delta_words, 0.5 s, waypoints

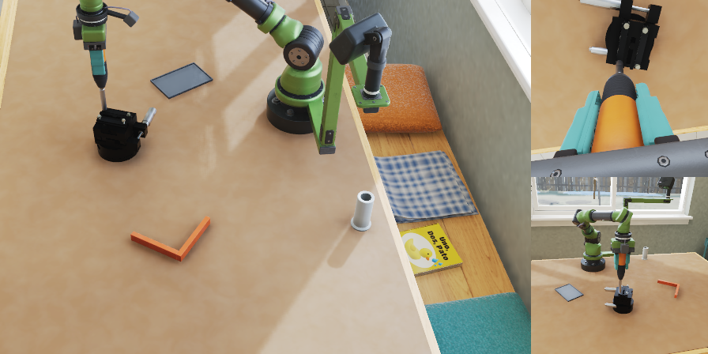R -343 1107 1483, -1 100 0, 13 0 -99, 36. Camera 1354, 3 70 71, 100 -4 0

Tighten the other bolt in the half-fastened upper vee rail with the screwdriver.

R down 5 tipaway 0 close 10
